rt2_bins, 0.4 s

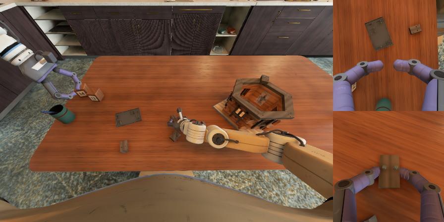R 422 -47 17, 66 27 -70, 38 -93 0, 27, tips 0 -21 146, 0 23 146. L 399 344 260, 0 -42 -91, -100 1 0, 15, tips 0 16 130, 0 -16 131. Base. Head 0 55. Camera 95 2 574, 57 0 -82, 0 -100 0

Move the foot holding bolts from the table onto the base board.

0 129 128 144 128 128 128 230 128 128 128 128 128 128 128 128 128 128 128 128 225 128 128 128 128 128 128 128 128 128 128 128
